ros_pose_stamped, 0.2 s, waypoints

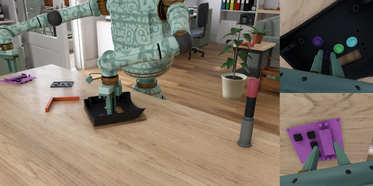R 553 -544 817, -1 8 -100, 19 -98 -8, 38. L 522 252 794, 0 0 -100, -94 -35 0, 18. Base. Camera 1222 1035 1284, -69 -62 -37, -66 75 0
right_pose: {position: {x: 0.5529, y: -0.5439, z: 0.8173}, orientation: {x: -0.994, y: -0.098, z: 0.001, w: 0.040}}
right_gripper: {position: 0.0384}
left_pose: {position: {x: 0.5223, y: 0.2517, z: 0.7939}, orientation: {x: 0.820, y: -0.572, z: 0.001, w: 0.001}}
left_gripper: {position: 0.0185}
base: {forward: 0.0000, left: 0.0000, turn_left: 0.000}

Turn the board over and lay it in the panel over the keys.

right_pose: {position: {x: 0.5529, y: -0.5437, z: 0.8173}, orientation: {x: -0.994, y: -0.105, z: -0.001, w: 0.044}}
left_pose: {position: {x: 0.5220, y: 0.2510, z: 0.7954}, orientation: {x: 0.818, y: -0.575, z: 0.001, w: 0.001}}
base: {forward: 0.0000, left: -0.0004, turn_left: 0.000}
